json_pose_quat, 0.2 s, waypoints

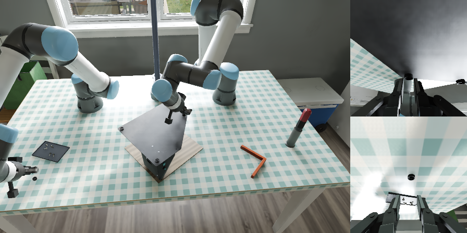R 569 -565 831, -58 -1 -81, 1 -100 1, 33. L 354 115 929, -46 38 -81, -64 -77 0, 20. Camera 1165 -8 1638, -74 7 -67, 9 100 1
{"right": {"position": [0.569, -0.565, 0.831], "rotation": [0.004, 0.953, 0.002, -0.304], "gripper": 0.033}, "left": {"position": [0.354, 0.115, 0.929], "rotation": [0.107, -0.893, 0.324, 0.293], "gripper": 0.020}}

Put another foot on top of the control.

{"right": {"position": [0.569, -0.565, 0.832]}, "left": {"rotation": [0.106, -0.893, 0.324, 0.293], "gripper": 0.028}}
